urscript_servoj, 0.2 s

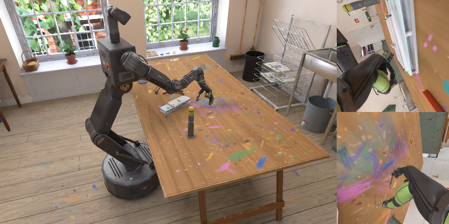R joints 47 12 -37 57 -3 -104 34, 538 -284 63, -54 -35 -76, 78 -55 -30, 86, tips 15 -4 124, 24 97 125, 7 98 125, -10 40 66, -21 39 59. L joints 27 16 -68 98 -9 -32 -33, 472 -96 83, 91 -9 -41, 11 99 4, 0, tips 18 -41 105, 19 -53 107, 6 -44 68, -10 -41 61, -21 -40 55. Torso joints 457. Base. Camera -438 -1491 980, 41 73 -55, 86 -50 -3
servoj([0.8223, 0.2035, -0.6451, 0.9931, -0.0556, -1.8197, 0.5981]) # right
rq_move(26) # right
set_thumb([0.015, -0.004, 0.124]) # right
set_index([0.024, 0.097, 0.125]) # right
set_middle([0.007, 0.098, 0.125]) # right
set_ring([-0.010, 0.040, 0.066]) # right
set_little([-0.021, 0.039, 0.059]) # right
servoj([0.4693, 0.2815, -1.1810, 1.7060, -0.1634, -0.5585, -0.5752]) # left
rq_move(255) # left
set_thumb([0.018, -0.041, 0.105]) # left
set_index([0.019, -0.053, 0.107]) # left
set_middle([0.006, -0.044, 0.068]) # left
set_ring([-0.010, -0.041, 0.061]) # left
set_little([-0.021, -0.040, 0.055]) # left
set_torso([0.457])
set_base([0.000, 0.000, 0.0000])

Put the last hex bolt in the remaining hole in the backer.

rq_move(25) # right
servoj([0.5027, 0.2687, -1.2129, 1.6195, -0.1745, -0.3936, -0.6013]) # left
set_index([0.019, -0.052, 0.106]) # left
set_middle([0.006, -0.044, 0.067]) # left
set_base([0.000, 0.000, -0.0001])
